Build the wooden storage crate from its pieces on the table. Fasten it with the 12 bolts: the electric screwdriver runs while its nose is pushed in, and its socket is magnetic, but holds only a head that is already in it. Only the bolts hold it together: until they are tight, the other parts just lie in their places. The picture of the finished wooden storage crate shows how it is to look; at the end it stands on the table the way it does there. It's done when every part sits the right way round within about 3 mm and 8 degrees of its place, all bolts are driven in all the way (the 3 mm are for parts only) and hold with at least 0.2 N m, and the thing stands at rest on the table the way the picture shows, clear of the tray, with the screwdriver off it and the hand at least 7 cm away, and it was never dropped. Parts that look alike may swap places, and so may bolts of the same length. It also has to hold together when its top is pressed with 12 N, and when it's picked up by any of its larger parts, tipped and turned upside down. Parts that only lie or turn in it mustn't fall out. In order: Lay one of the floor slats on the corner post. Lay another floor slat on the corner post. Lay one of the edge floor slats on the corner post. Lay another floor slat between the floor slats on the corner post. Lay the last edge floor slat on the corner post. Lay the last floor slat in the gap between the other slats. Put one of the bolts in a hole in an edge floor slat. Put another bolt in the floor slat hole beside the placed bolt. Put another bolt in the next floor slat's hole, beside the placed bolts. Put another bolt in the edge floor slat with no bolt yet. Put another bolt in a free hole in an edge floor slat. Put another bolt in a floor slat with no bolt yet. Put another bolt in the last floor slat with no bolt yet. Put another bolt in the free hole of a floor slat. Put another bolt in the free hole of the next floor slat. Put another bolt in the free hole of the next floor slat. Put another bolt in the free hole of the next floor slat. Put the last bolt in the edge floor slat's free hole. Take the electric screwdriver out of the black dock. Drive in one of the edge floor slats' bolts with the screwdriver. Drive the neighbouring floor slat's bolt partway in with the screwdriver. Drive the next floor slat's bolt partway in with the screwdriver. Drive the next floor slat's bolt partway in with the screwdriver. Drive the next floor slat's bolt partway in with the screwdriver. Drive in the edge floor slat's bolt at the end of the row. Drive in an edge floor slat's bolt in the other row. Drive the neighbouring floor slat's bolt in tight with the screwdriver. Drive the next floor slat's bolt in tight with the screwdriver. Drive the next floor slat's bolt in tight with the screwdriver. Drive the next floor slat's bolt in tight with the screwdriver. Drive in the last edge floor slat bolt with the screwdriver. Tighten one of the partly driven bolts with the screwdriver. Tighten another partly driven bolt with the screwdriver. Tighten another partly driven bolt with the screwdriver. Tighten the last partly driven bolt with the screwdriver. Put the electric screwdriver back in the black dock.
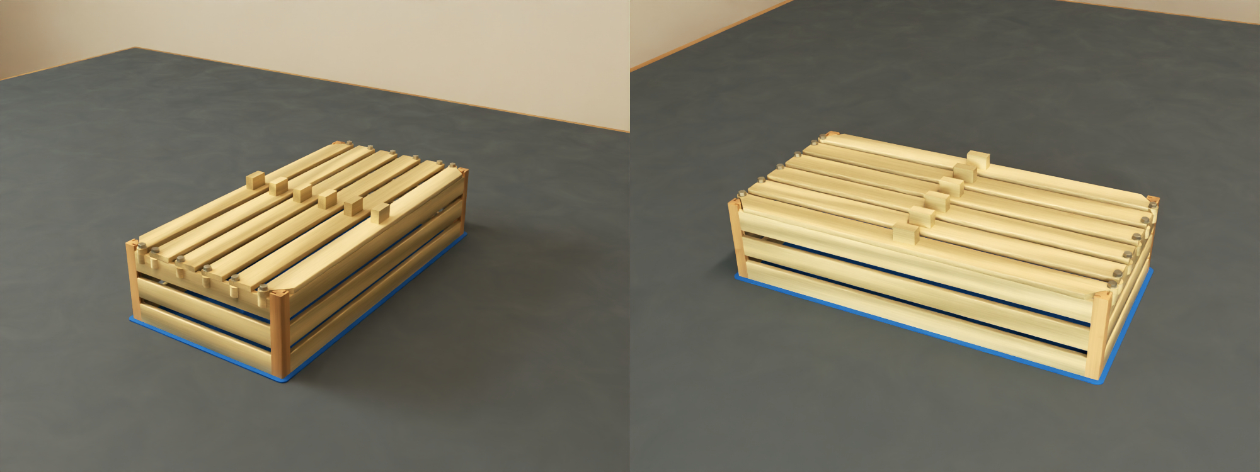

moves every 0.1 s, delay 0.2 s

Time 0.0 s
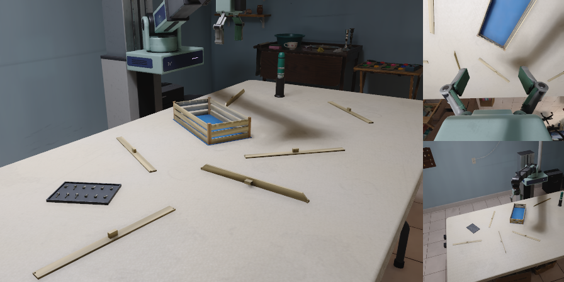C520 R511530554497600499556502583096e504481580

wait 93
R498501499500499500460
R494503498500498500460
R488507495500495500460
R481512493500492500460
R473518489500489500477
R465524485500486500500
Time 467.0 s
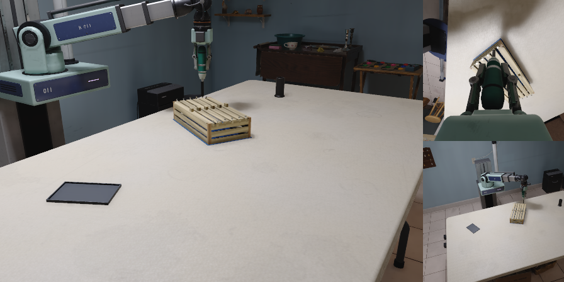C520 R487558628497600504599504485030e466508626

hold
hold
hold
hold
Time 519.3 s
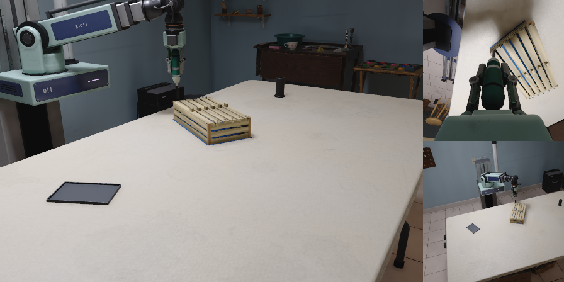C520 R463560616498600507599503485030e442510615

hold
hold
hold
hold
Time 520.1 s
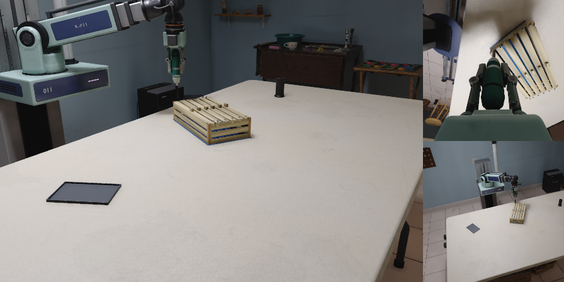C520 R463559615497599510599504485030e443510613

R505504476523500505500
R505505476523500505500
R504505479520500504500
R502503486513500503500
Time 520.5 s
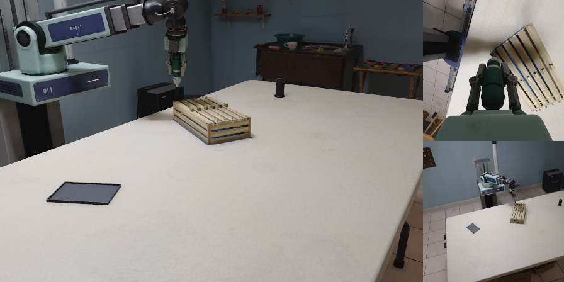C520 R465560606492593537598513487030e448513594

R500498495505500501500
R499492503496500499500
R499485505492500498500
R502478500492500498500
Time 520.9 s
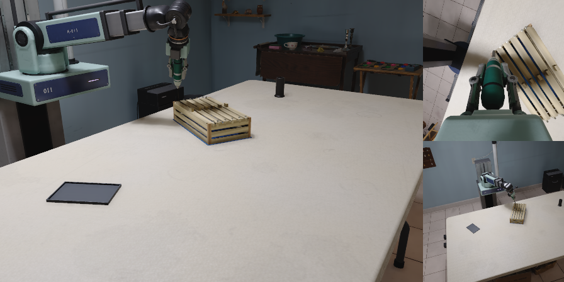C520 R465560603491588546598516489030e449515587

R506473488494501498500
R513472473494501498500
R519475459493501497500
R524481449492501497500
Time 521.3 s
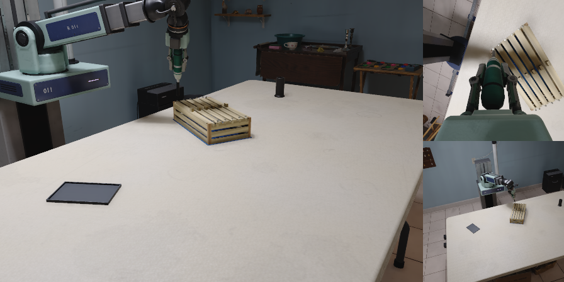C520 R467552600493592538598513487030e450506588

R526486444492501496500
R528491442492500496500
R529493442491500496500
R529495442491500496500
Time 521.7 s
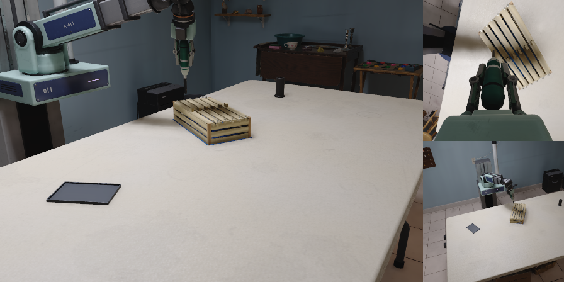C520 R475547582498595530599507485030e457500576

R527497444491500496500
R525499447492500496500
R522500452493500496500
R520501457494500496500
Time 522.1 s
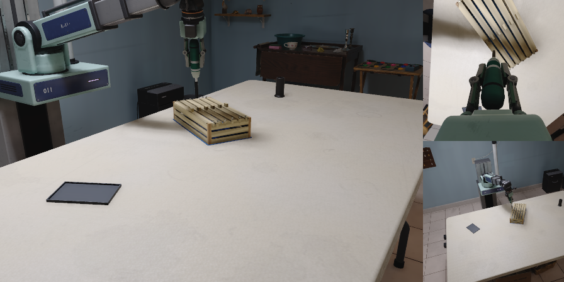C520 R484546563502598520599501484030e464497564

R517502463494500497500
R514503470495500498500
R510505477496500498500
R506506485
